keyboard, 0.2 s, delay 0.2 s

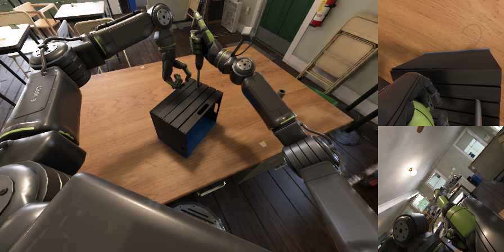R -23 201 502, -99 -10 3, 5 -17 98, 0, tips 64 95 80, 22 35 64, 5 32 57, -11 29 54, -28 42 69. L -6 352 462, 77 60 -23, 64 -75 18, 2, tips 18 -35 107, 18 -60 108, 6 -44 74, -10 -40 66, -21 -39 60. Base. Camera 602, 0 81 59, 100 0 0

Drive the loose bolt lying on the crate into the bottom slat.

R> f2 L> x1
